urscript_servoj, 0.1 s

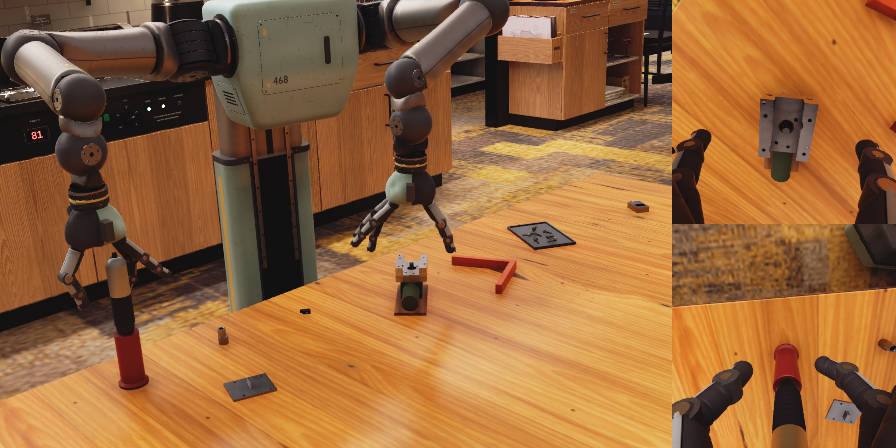R joints 116 74 -124 84 -81 8 -1, 470 -570 141, 0 0 -100, -17 99 0, 55, tips 0 -37 145, 23 102 129, 0 36 147, -23 100 131. L joints 100 9 -112 91 -68 11 45, 510 0 98, -3 -3 -100, 60 80 -4, 126, tips 0 76 145, 23 -102 129, 0 -74 147, -23 -102 129. Torso joints 700. Base. Camera 1766 -872 660, -82 47 -32, 51 86 -6
servoj([2.0182, 1.2960, -2.1630, 1.4696, -1.4219, 0.1328, -0.0217]) # right
rq_move(143) # right
set_thumb([0.000, -0.037, 0.145]) # right
set_index([0.023, 0.102, 0.129]) # right
set_middle([0.000, 0.036, 0.147]) # right
set_ring([-0.023, 0.100, 0.131]) # right
servoj([1.7409, 0.1590, -1.9568, 1.5855, -1.1830, 0.1896, 0.7865]) # left
rq_move(0) # left
set_thumb([0.000, 0.076, 0.145]) # left
set_index([0.023, -0.102, 0.129]) # left
set_middle([0.000, -0.074, 0.147]) # left
set_ring([-0.023, -0.102, 0.129]) # left
set_torso([0.700])
set_base([0.000, 0.000, 0.0000])

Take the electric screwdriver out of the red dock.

servoj([2.0177, 1.2963, -2.1631, 1.4708, -1.4212, 0.1321, -0.0206]) # right
set_thumb([0.000, -0.038, 0.145]) # right
set_index([0.023, 0.103, 0.129]) # right
set_ring([-0.023, 0.103, 0.129]) # right
servoj([1.7436, 0.1900, -1.9421, 1.6173, -1.2001, 0.1805, 0.8961]) # left
rq_move(2) # left
set_thumb([0.000, 0.071, 0.145]) # left
set_middle([0.000, -0.070, 0.147]) # left
set_base([0.000, 0.000, 0.0002])
